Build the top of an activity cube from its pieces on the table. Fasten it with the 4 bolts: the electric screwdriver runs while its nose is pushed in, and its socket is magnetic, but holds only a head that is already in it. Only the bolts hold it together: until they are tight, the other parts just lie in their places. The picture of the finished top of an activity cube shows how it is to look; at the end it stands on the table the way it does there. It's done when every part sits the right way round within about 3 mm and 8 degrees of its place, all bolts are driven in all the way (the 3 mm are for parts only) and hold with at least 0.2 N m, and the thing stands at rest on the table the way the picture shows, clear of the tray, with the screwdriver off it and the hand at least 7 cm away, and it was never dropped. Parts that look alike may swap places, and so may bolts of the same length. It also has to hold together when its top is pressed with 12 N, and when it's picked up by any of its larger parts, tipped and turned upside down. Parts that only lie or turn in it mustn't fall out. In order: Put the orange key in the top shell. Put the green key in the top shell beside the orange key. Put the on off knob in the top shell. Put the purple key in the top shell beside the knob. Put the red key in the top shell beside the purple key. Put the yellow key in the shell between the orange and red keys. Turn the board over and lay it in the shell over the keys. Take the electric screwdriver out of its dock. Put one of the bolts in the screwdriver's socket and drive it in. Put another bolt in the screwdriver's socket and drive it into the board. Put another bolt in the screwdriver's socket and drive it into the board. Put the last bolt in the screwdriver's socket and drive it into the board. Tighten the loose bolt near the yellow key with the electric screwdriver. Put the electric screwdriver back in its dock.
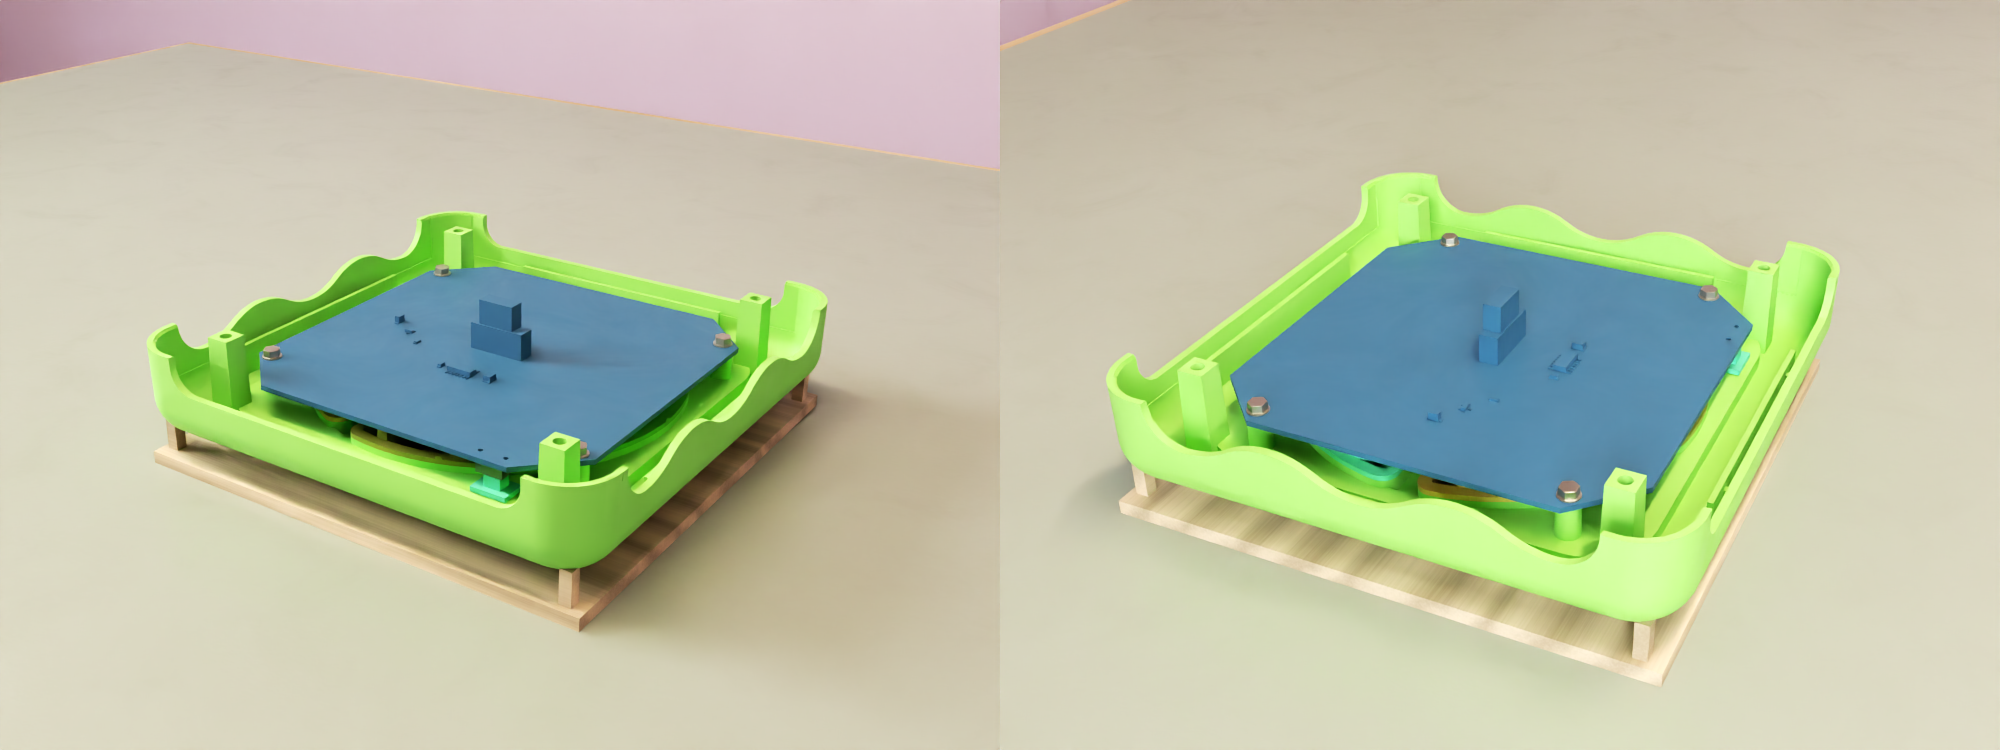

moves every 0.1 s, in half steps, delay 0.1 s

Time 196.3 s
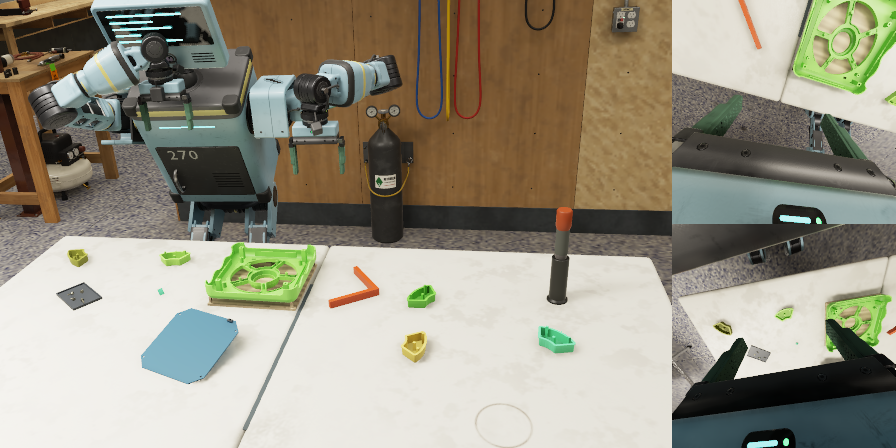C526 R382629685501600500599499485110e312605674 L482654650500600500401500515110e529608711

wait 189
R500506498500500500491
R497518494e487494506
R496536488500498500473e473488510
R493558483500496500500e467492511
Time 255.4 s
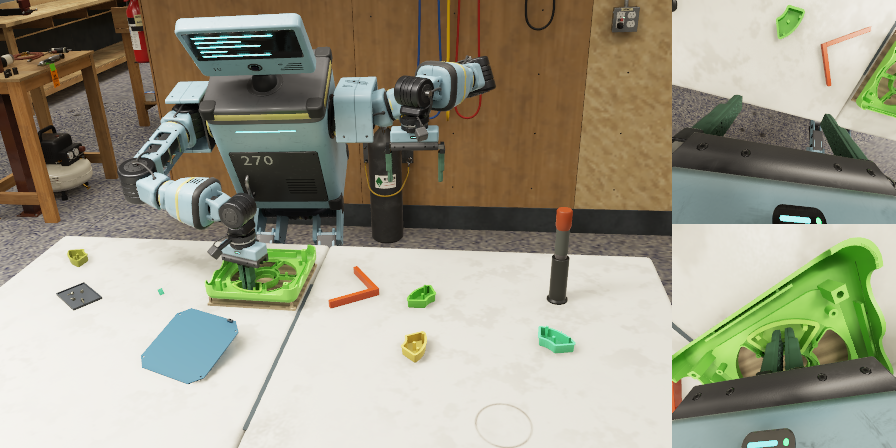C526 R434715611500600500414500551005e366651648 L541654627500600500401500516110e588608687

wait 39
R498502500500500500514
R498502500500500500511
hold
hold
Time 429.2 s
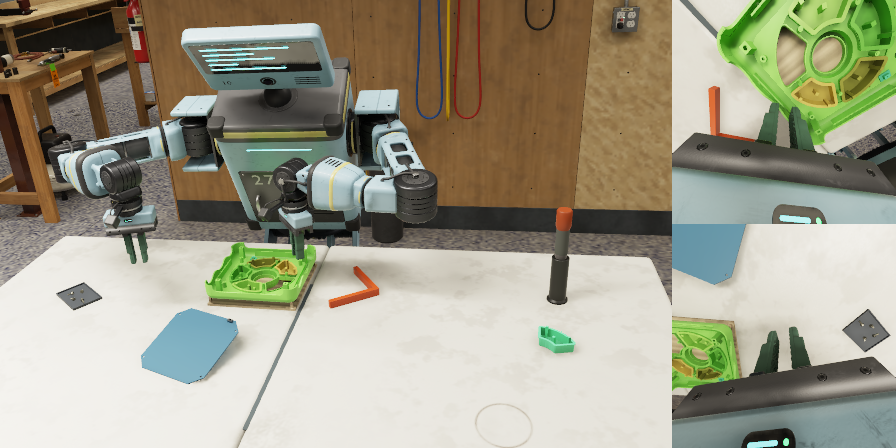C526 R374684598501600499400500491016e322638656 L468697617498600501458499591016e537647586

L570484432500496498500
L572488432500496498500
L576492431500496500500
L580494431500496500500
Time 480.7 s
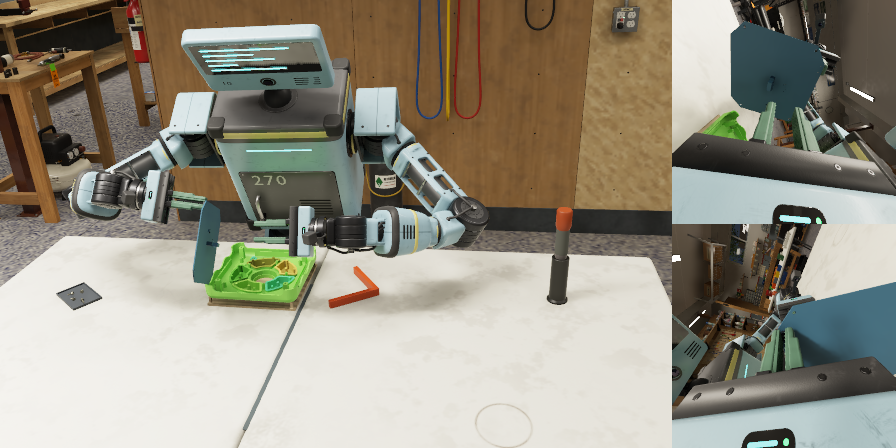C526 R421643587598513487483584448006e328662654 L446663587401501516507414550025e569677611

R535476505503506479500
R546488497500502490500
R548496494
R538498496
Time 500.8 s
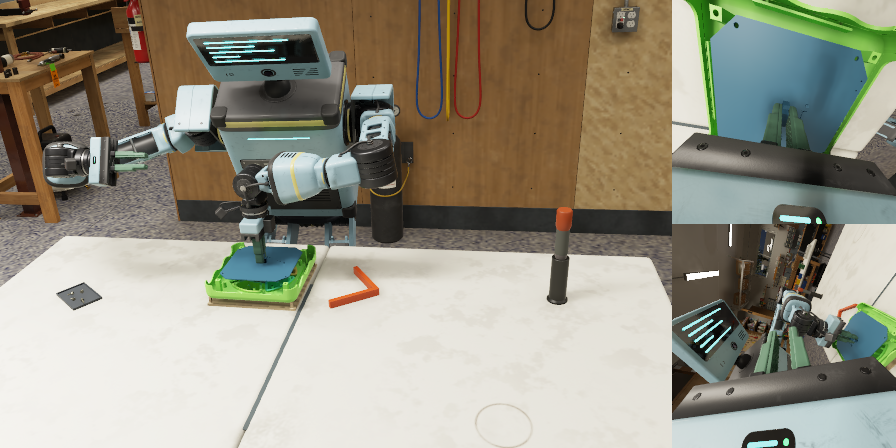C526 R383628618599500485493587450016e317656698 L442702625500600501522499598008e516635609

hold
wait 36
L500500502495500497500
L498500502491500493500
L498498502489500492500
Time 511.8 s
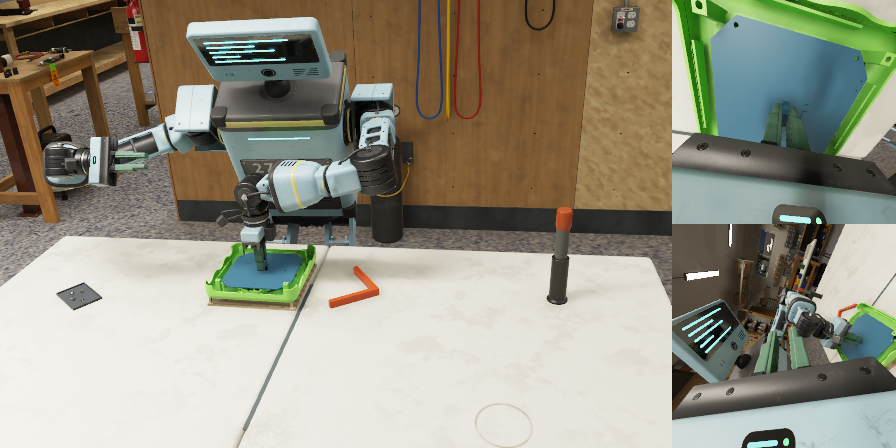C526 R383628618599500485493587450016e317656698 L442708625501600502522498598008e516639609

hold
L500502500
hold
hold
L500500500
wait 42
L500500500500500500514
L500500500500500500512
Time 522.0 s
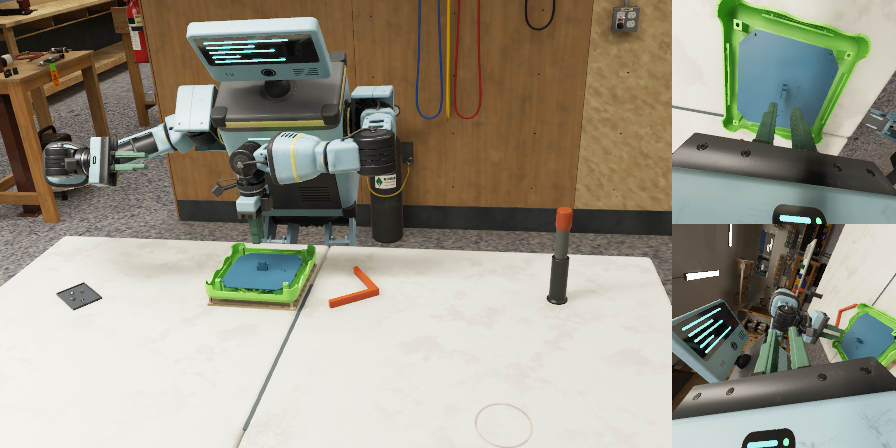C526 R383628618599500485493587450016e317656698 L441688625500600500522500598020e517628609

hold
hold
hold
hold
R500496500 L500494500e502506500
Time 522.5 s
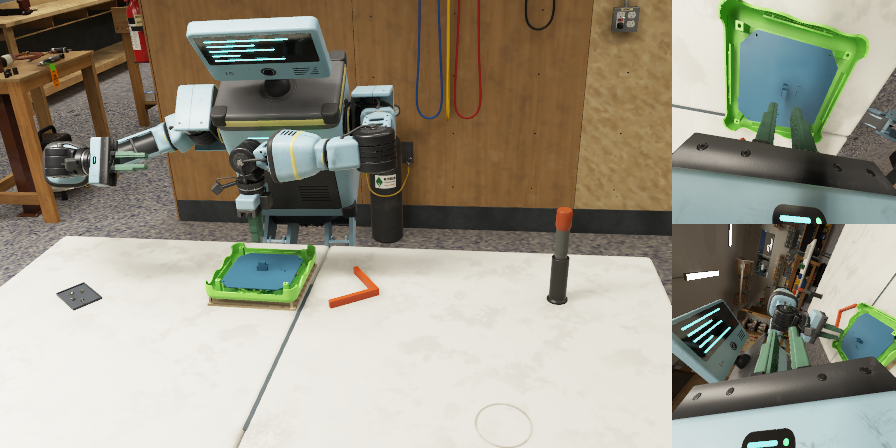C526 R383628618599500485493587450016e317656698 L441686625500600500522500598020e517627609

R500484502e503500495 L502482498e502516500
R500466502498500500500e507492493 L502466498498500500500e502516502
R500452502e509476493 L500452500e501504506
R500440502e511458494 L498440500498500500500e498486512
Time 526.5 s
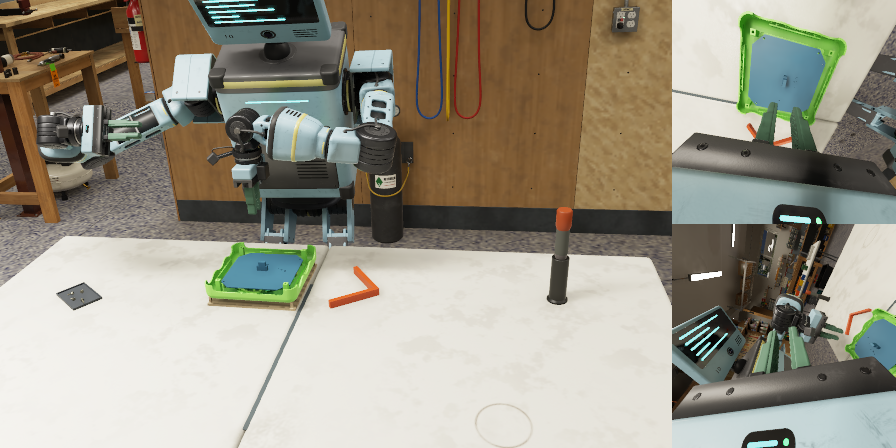C526 R383609618599500485493586450016e322643696 L442667624500600500522500598020e516627614

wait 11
R498504500500500502505 L506500499500498500505
R490514500501500508500 L518498497500496500500e522484497
R480528499502500516512 L539496492500494500500e541474493
R470548501504500526500 L563492486500490500500
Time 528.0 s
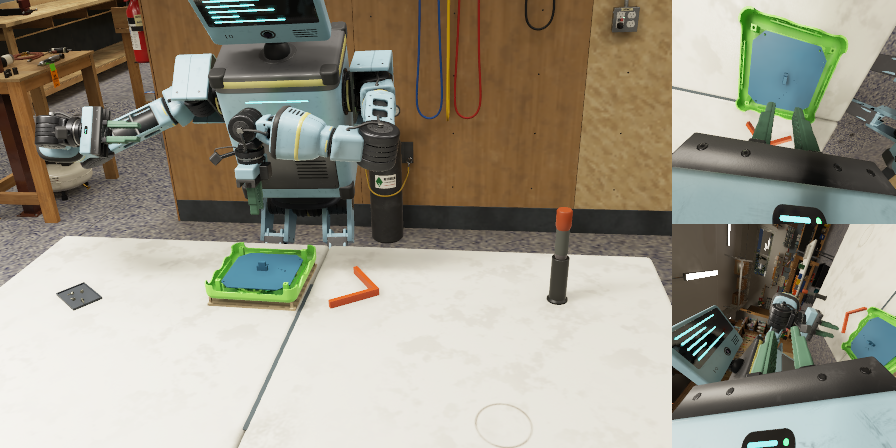C526 R381611618599504485489586451028e322642696 L444667624500600500520500598025e518626614

R461566498506500536513 L582490483502486500507
R453574497506500540500 L594486479500482500500
R447580498508500541511 L600488478500482500506
R443578499507500541500 L600488478500482500500e601490525
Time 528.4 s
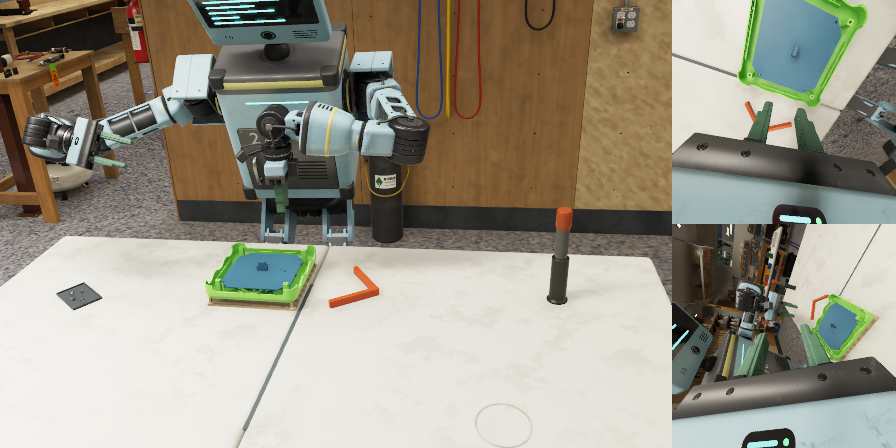C526 R372625618595529485467583454052e320638698 L462665620500600500509500600038e535624615

R443576497507500543511 L602488478502482500504
R445578497507500543500 L602486478502482500500
R447580498507500541509 L600488478500482498505
R445576499507500541500 L598486479500482498500
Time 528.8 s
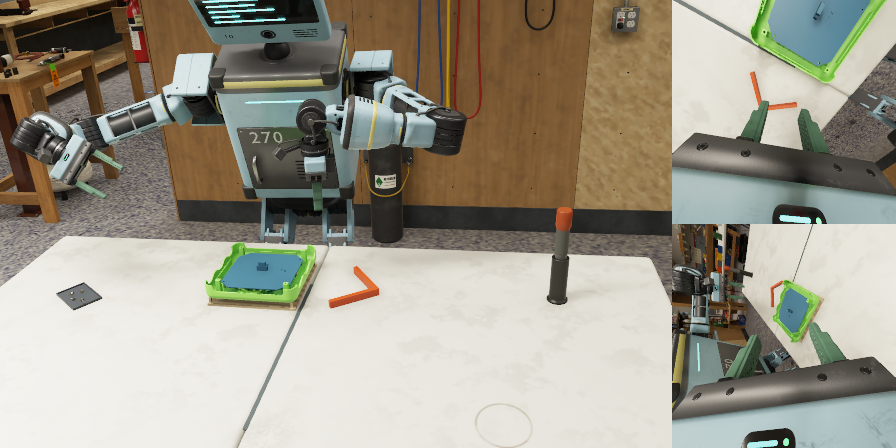C526 R360642617581557487443571458074e319635698 L484662615499600500495500600047e557623621

R443576497507500543507 L598484479500482498505
R441576497507500543500 L600486478500482500500
R443578499507500541505 L600488478500482500504
R443578501506500540500 L600488478500482500500e568484562
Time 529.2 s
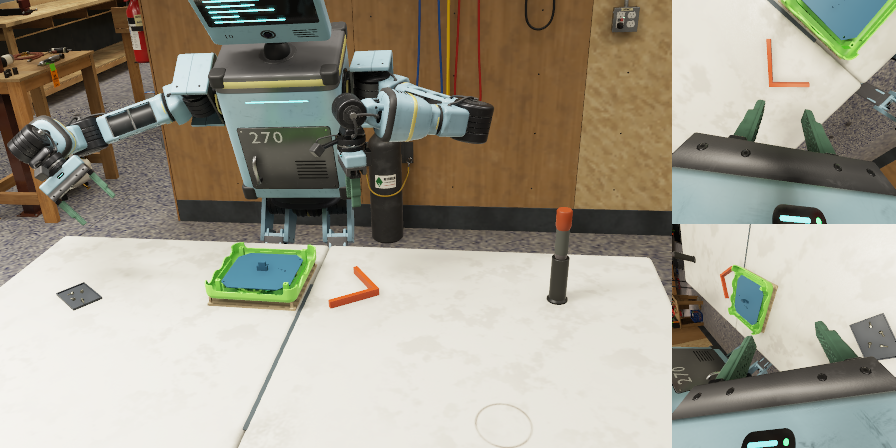C526 R348659617559580491424552461088e319634697 L506659611499600500482500598056e575621633

R442578503506500540500 L600486478500482498503
R443578501505500542500 L598486479500482498500
R445578497505500542500 L598484481500482500504
R449582496506500538500 L600488480502482500500
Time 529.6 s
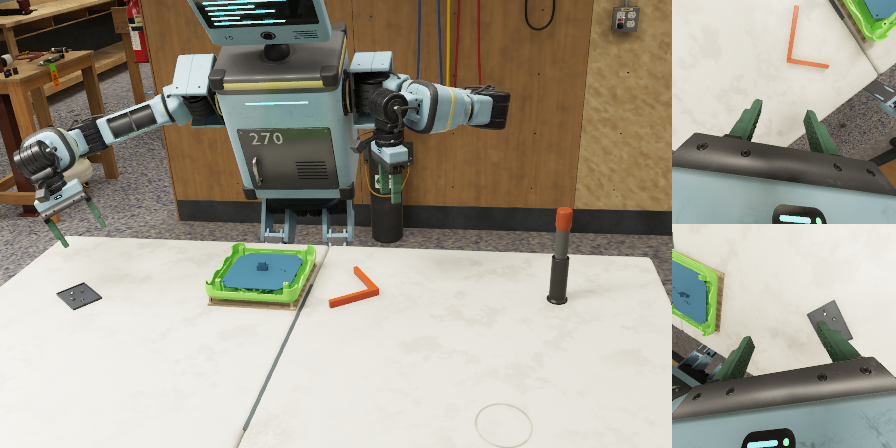C526 R335676617533594494412528463088e319635697 L527656606500600500469500595063e589618646

R451584498506500536505 L600488480500482498503
R455584499503500534500 L600490478500482498500
R462580500504502528500 L600490478500482500500
R471572498503502520497 L600490478500482500500
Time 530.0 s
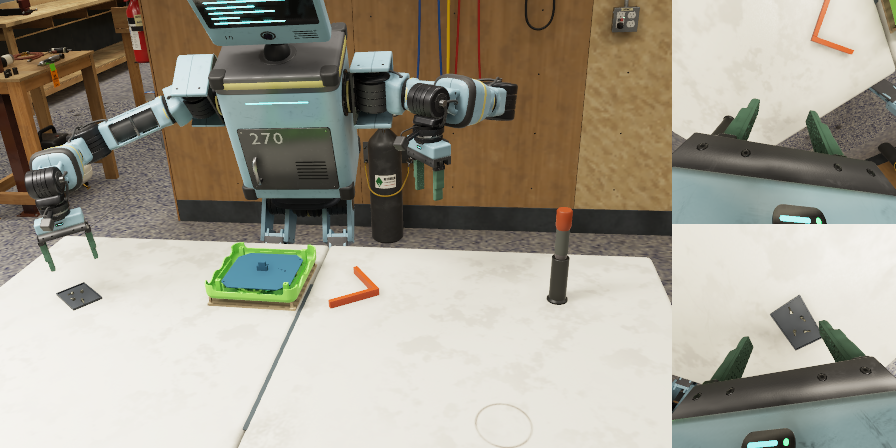C526 R325694617508600498407507464093e321639695 L549653602500600500456500590066e596617658

R484558499500500512500 L600490478500482498504
R494542499 L602492478500482498500
R500526500500500502500 L604492478500482500500
R502512500 L602492478500482500500e506490515
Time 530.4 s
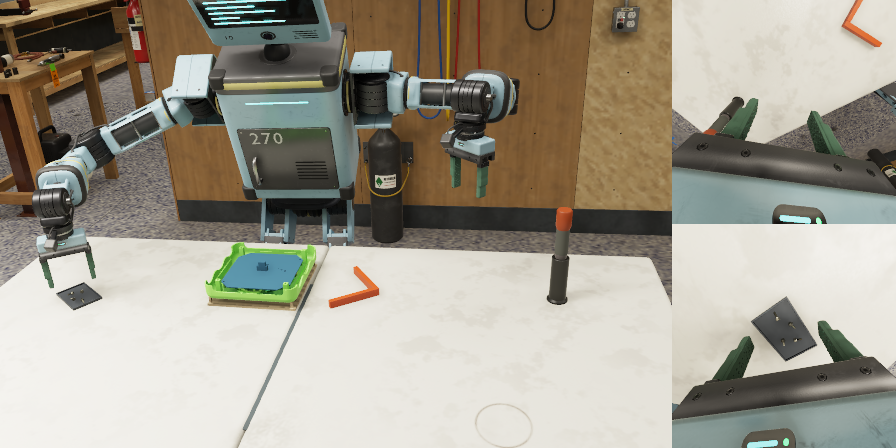C526 R322705616501600499407500464090e322643694 L571651597500600500444500583070e600616665

L602492478498482498500
L600494476498482498500
L600500476500482498500
L600502476500482498500
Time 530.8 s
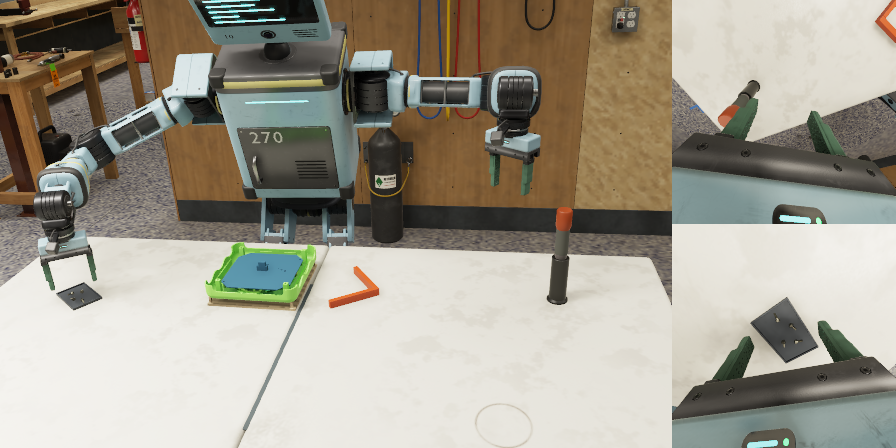C526 R322706616500600499407500464090e323643693 L593650592499600500434500575070e600614667

L598508479500482498500
L592512479500484498500
L580518481500486498500
L557528487500490498500
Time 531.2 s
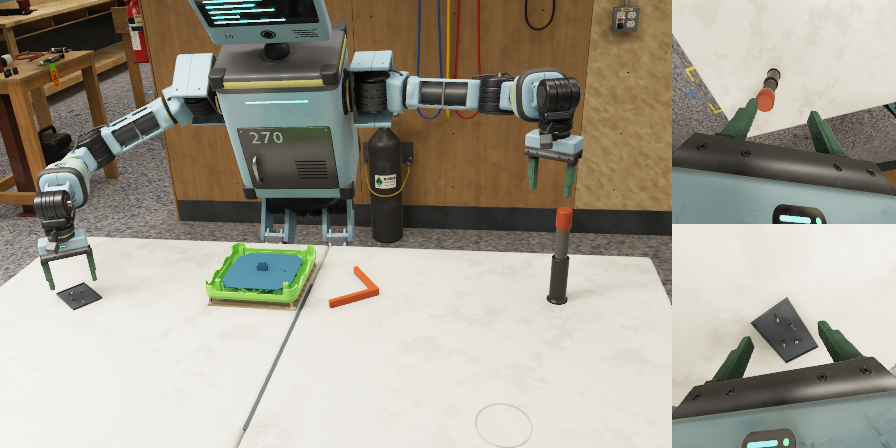C526 R322706616500600499407500464090e323643693 L614652588500600500425499566070e598615662

L533534491500494498500
L514530496
L504522497
hold
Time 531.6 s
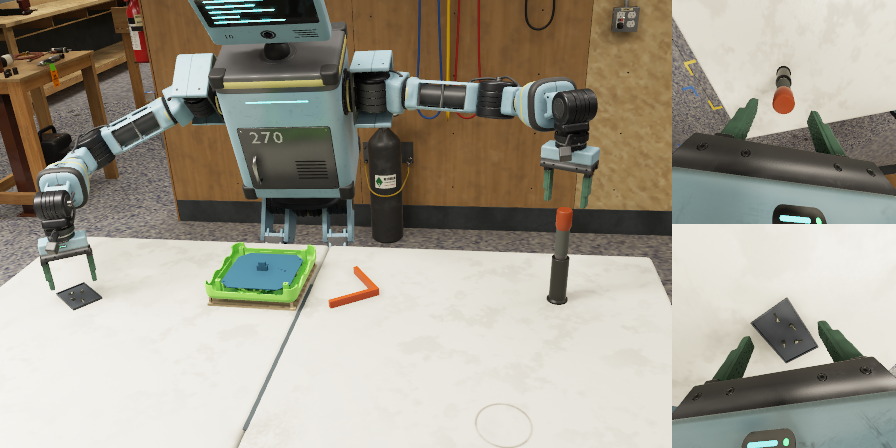C526 R322706616500600499407500464090e323643693 L620658587500600500422500563070e597616659

hold
hold
hold
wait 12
L500510500
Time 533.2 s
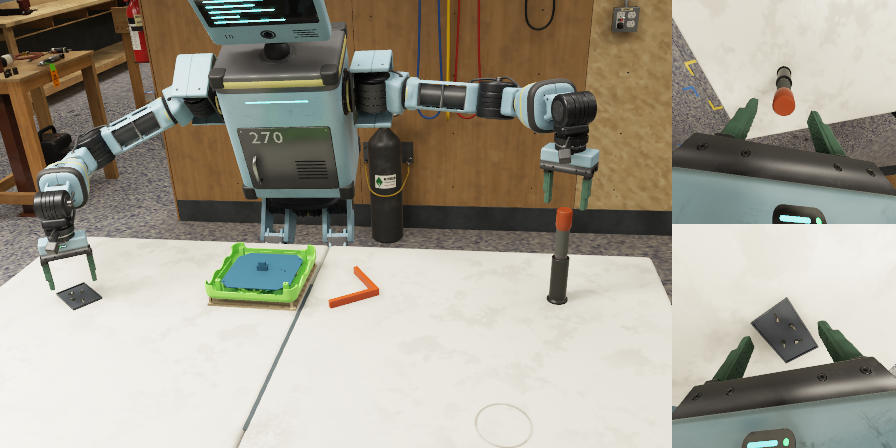C526 R322706616500600499407500464090e323643693 L620659587500600500422500563070e597617659

L498522500498500500500
L498540500
L500556498
L500562498
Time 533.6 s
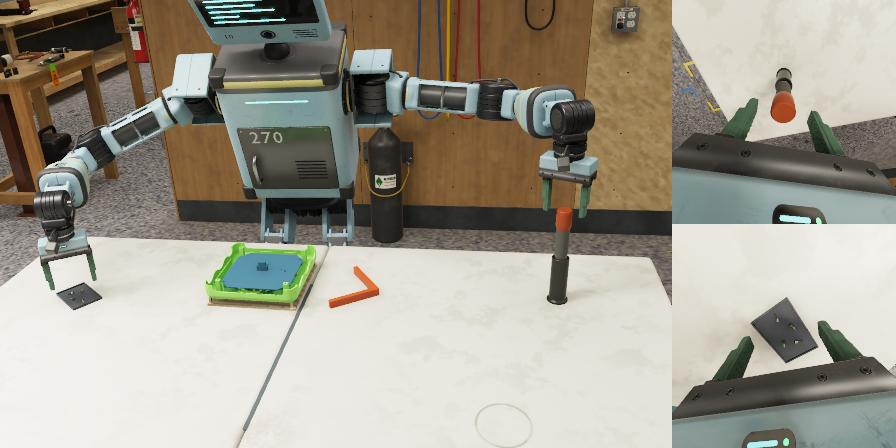C526 R322706616500600499407500464090e323643693 L620665587500600499422501563070e597618660

L500562498e500508500
L500550500
L500532500
L500518502
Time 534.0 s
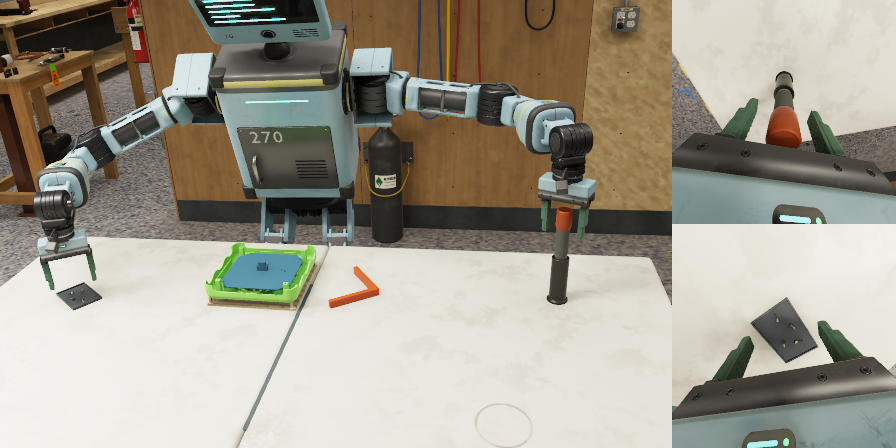C526 R322706616500600499407500464090e323643693 L620677586500600499422501563070e597620660

hold
hold
L500500500500500500460
L500500500500500500460
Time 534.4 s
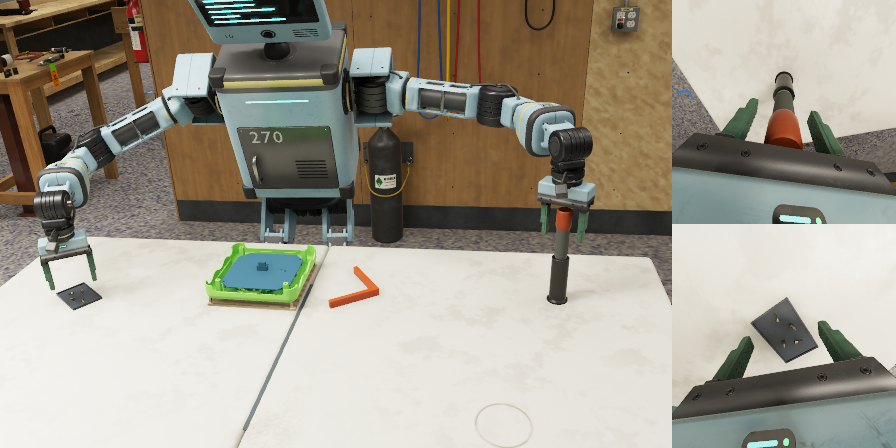C526 R322706616500600499407500464090e323643693 L620678586500600499422501563070e597620660

L500500500500500500460
L498500500500500500460
L498500500500500500466
hold
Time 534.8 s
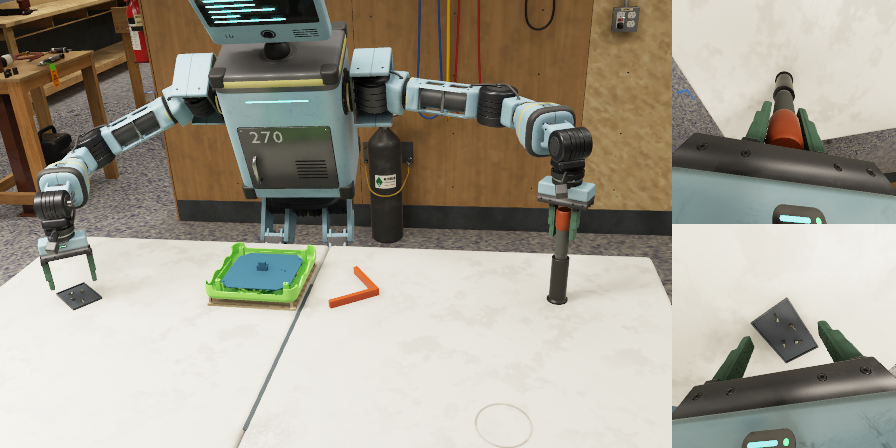C526 R322706616500600499407500464090e323643693 L620678586500600499422501563035e598620661

hold
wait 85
R498500500500498500491
R496502503500492500500
R494502503500482500472
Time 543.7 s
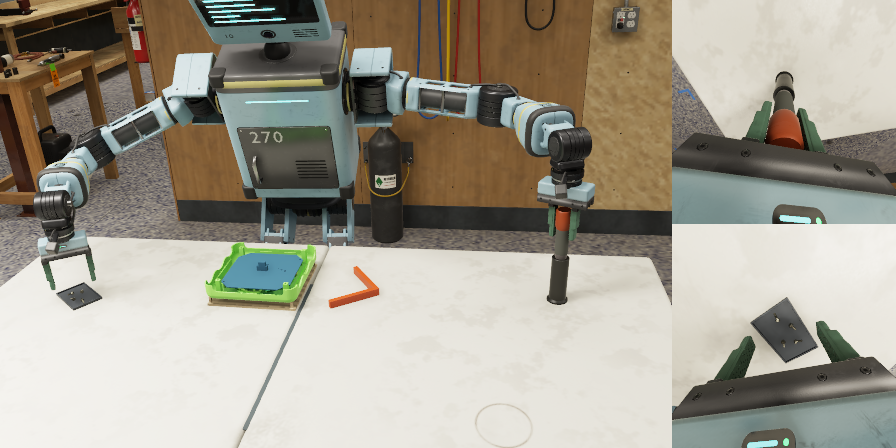C526 R322706616500600499407500464086e323643693 L620678586501600499422501563035e598620661

R491502507500464500500
R487502510500448500470
R484504513500438500500
R484504515500432500476
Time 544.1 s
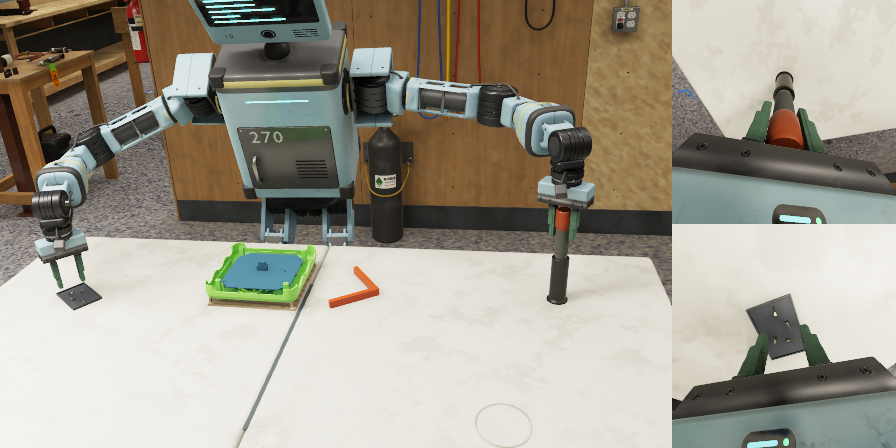C526 R320707618500600499422499437038e322642695 L620678586501600499422501563035e598620661

R482504515500430500500
R482504515500432500488
R482506515500432500500
R480506515500432500500
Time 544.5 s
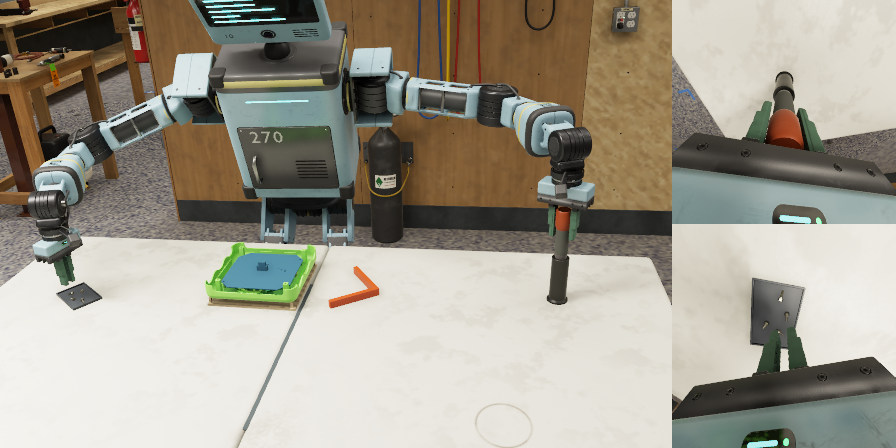C526 R316708621500600499463499407011e321640697 L620678586501600499422501563035e598620661

R482510513500436500500
R484512513500442500500
R487516510500456500500
R491522506500468500500
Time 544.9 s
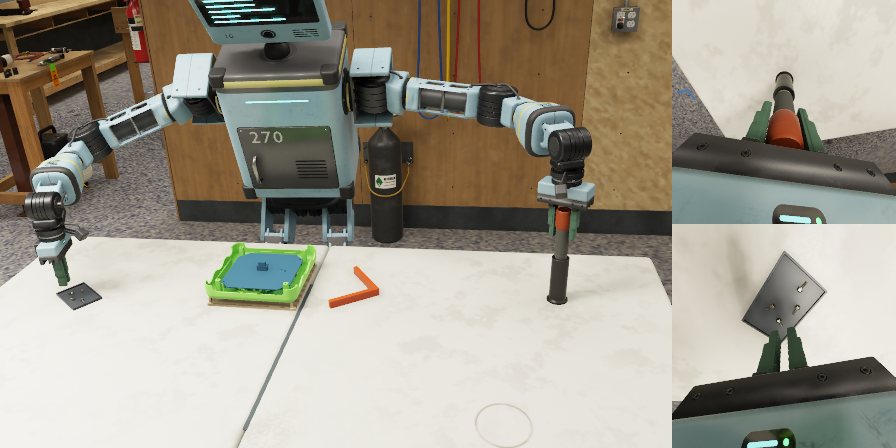C526 R312710624500600499508499400011e320639699 L620678586501600499422501563035e598620661

R496526503502482500500
R498524502
R498514502
R500506502
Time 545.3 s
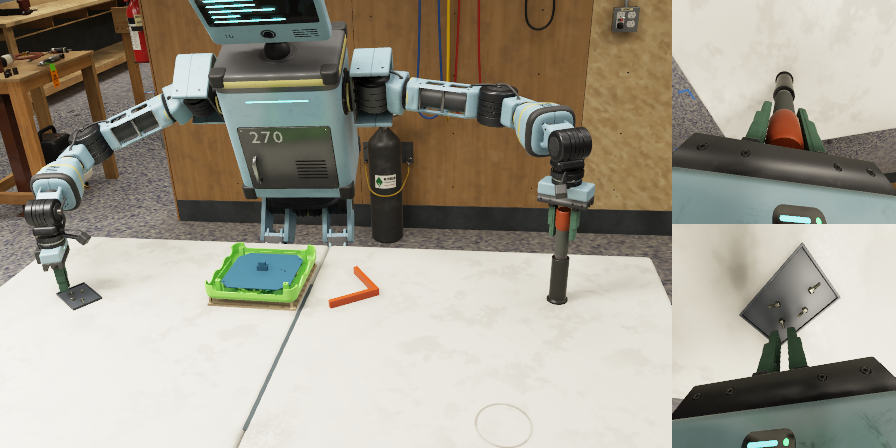C526 R311715625500600500519500402011e321641699 L620678586501600499422501563035e598620661

L500500500500500502500
hold
hold
hold
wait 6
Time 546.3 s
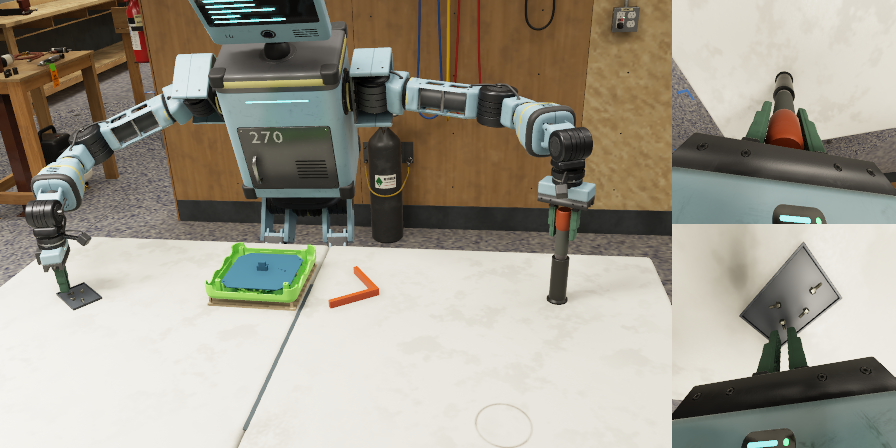C526 R312715625500600500519500402011e321641699 L620678586500600499422501563035e597620660

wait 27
R504502499498494500500
R508504499498490500500
R510506500500488500500
R508508501500488500500
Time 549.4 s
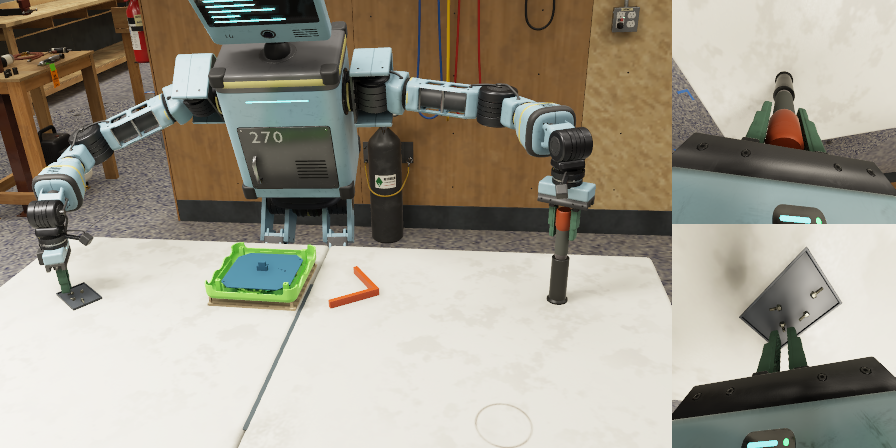C526 R313716625500600499524499403011e320641700 L620678586500600499422501563035e597620660

R504508501500492500500
R502510500500496500500
R500510500
R500512500
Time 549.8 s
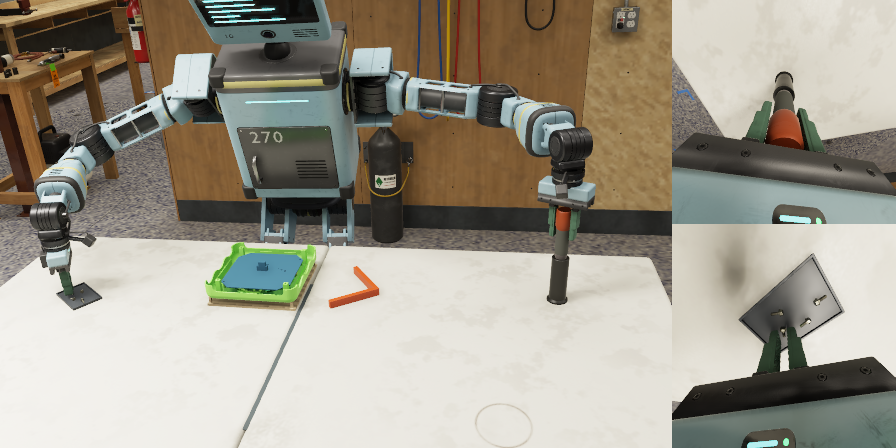C526 R314718625500600499529499404011e321642699 L620678586500600499422501563035e597620660

R500510500
R500510500
hold
R500500500
hold
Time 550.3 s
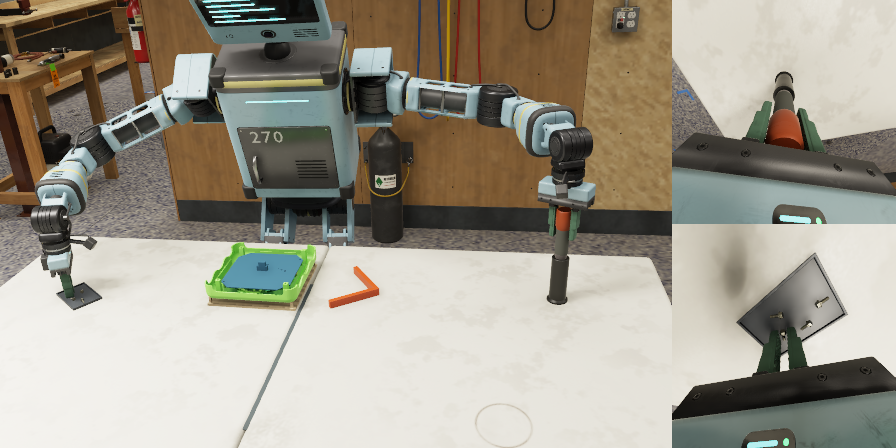C526 R314719625500600499529499404011e321642699 L620678586500600499422501563035e597620660

hold
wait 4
R500500500500500500489
hold
hold
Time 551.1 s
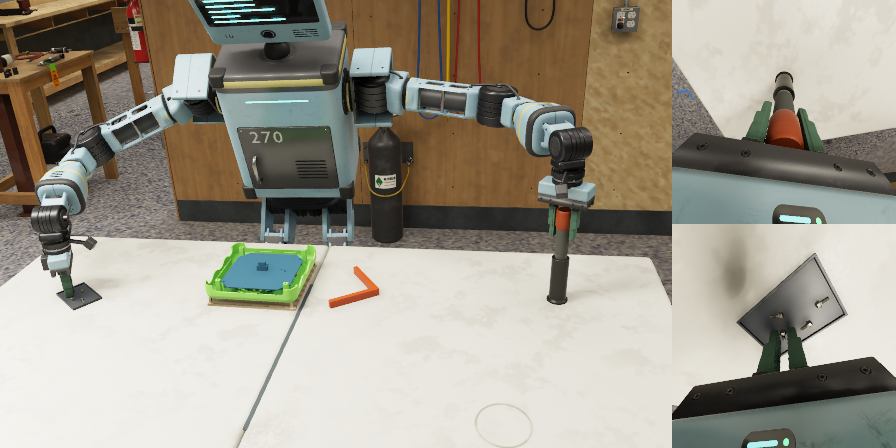C526 R314719625500600499529499404009e321642699 L620678586500600499422501563035e597620660

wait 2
R502500502
R506498501500500500514
R506498501500500500504
hold
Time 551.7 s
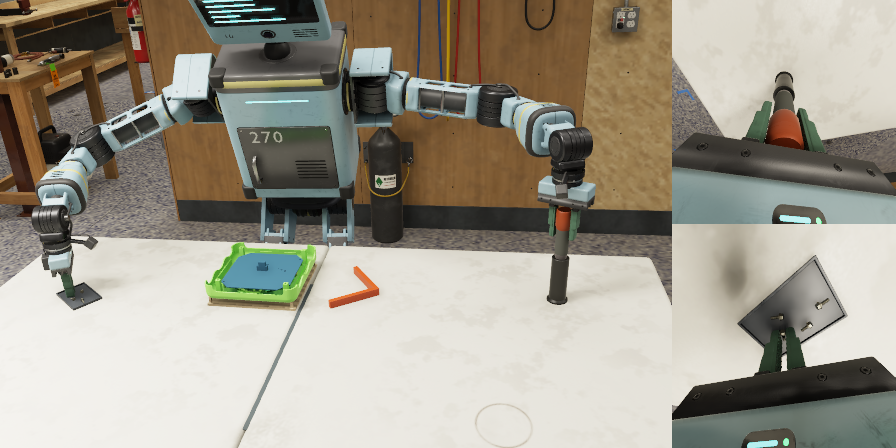C526 R314719625500600499529499404009e321642699 L620678586500600499422501563035e597620660

R498500500
R494500499
R491500495
R491500495
